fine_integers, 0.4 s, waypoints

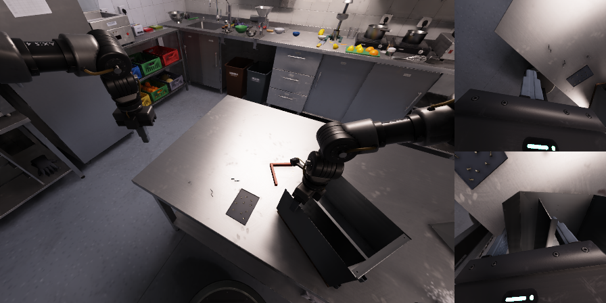R 428 -266 912, 0 0 -100, 64 -77 0, 79. L 592 291 1070, -1 -1 -100, 0 -100 1, 0. Base. Camera 132 1 1493, 68 0 -73, -1 -100 0
42829,-26631,91220,-29511,-10753,-32,7870,59182,29068,107046,31362,-36,-120,0,0,0,0

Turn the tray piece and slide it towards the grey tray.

41410,-26905,91306,-29012,-12030,-28,5023,59085,28921,107148,31376,-229,-36,0,-6,-1,-6
